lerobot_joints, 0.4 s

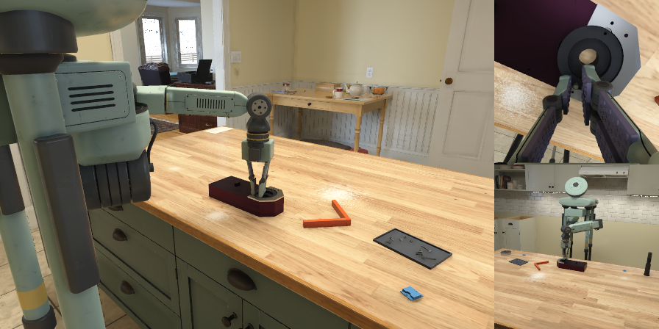R joints -66 101 91 108 80 85 -69, 694 92 835, 0 0 -100, 45 -89 0, 12. Torso joints 617. Base. Camera -4 -515 1222, 69 65 -32, 68 -73 -1
{"j1.pos": -65.7, "j2.pos": 101.2, "j3.pos": 91.5, "j4.pos": 108.2, "j5.pos": 79.6, "j6.pos": 85.1, "j7.pos": -68.9, "grip.pos": 10, "t1.pos": 617.3, "forward.pos": 0.0, "left.pos": 0.0, "turn_left.pos": 0.0}

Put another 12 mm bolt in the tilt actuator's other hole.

{"j1.pos": -64.3, "j2.pos": 102.1, "j3.pos": 89.2, "j4.pos": 108.7, "j5.pos": 79.2, "j6.pos": 86.5, "j7.pos": -68.5, "grip.pos": 34, "t1.pos": 618.0, "forward.pos": 0.0, "left.pos": 0.1, "turn_left.pos": 0.0}
